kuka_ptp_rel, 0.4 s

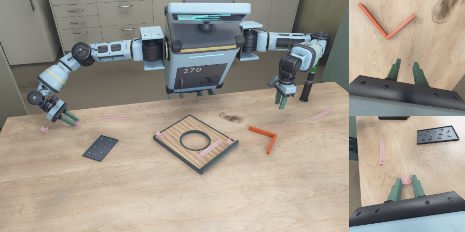R joints 119 102 -130 52 -22 96 -138, 202 -669 23, 27 75 -60, 94 -33 0, 27. L joints 130 70 -95 130 -86 90 150, 397 303 131, 0 0 -100, -100 0 0, 33. Torso joints 344. Base. Camera 1366 -363 876, -79 13 -60, 18 98 -1

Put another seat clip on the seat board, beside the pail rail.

R: PTP_REL {A1 0.12, A2 -0.40, A3 -0.80, A4 -0.54, A5 0.67, A6 0.18, A7 -0.36}
R: GRIP(58.4)
L: PTP_REL {A1 -0.01, A2 0.07, A3 0.00, A4 0.01, A5 -0.01, A6 -0.01, A7 -0.06}
